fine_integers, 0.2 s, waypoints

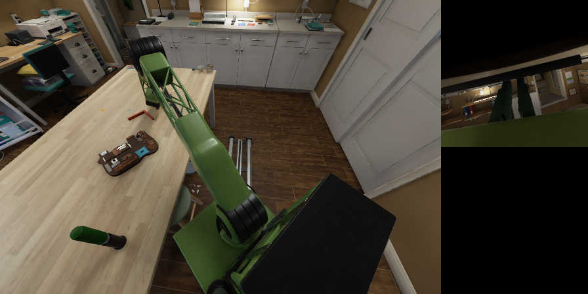R 1159 -194 14, 78 -46 -42, 50 86 0, 12. Base. Camera -2 145 710, 48 -41 -78, -65 -76 0
115891,-19364,1415,5264,19484,-3373,1173,0,0,0

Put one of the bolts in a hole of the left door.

115960,-19288,1255,5263,19486,-3376,1173,4,-6,0
